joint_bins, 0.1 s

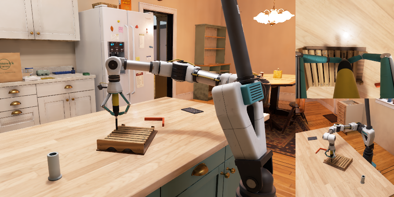R joints 116 1 -90 48 -85 97 -44, 707 97 97, 3 -3 -100, 3 -100 3, 20, tips 0 -16 166, 12 9 166, -16 10 166. Torso joints 155. Base. Camera -236 830 446, 68 -71 -20, -72 -69 -1

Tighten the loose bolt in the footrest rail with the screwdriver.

128 128 128 128 128 128 129 8 128 128 128 128 128 128 128 128 128 128 128 128 128
